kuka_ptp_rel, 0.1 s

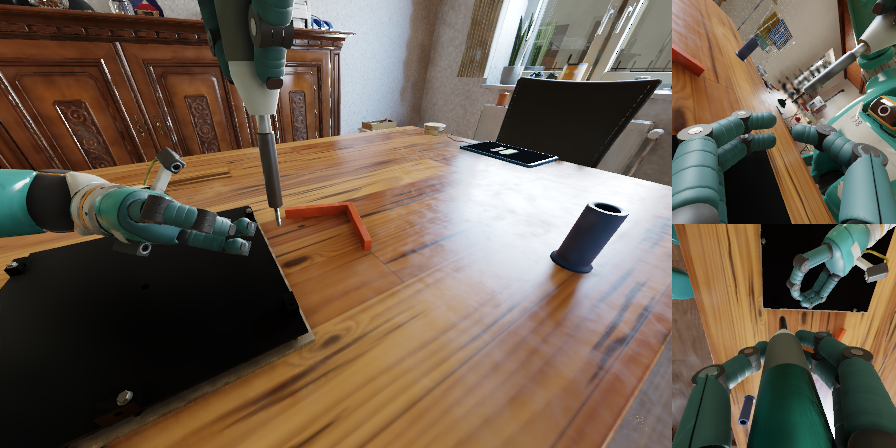R joints 108 33 -62 105 95 -100 66, 389 33 1009, 3 1 -100, 87 50 3, 23, tips 0 -22 145, 12 19 146, -12 18 146. L joints 52 55 -56 85 -21 69 -153, 398 76 862, -30 -95 -4, -66 18 73, 14, tips 0 16 130, 12 -15 131, -12 -15 130. Torso joints 442. Base. Camera 194 -7 1002, 84 -6 -54, -7 -100 0

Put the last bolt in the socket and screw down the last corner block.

R: PTP_REL {A1 0.02, A2 -0.05, A3 -0.01, A4 -0.05, A5 0.00, A6 -0.01, A7 0.01}
R: GRIP(8.3)
SET_base({forward 0.0, left 0.2, turn_left -0.65})
